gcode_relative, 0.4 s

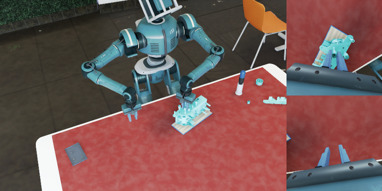R 409 -341 142, 0 0 -100, 5 -100 0, 29. L 477 -15 160, 0 0 -100, -83 -55 0, 16. Base. Camera 1616 -639 1454, -71 22 -67, 36 93 -7

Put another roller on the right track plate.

T2 G91 G1 X0.6 Y0.0 Z-6.8 A0.0 B0.0 C0.0 S0.0
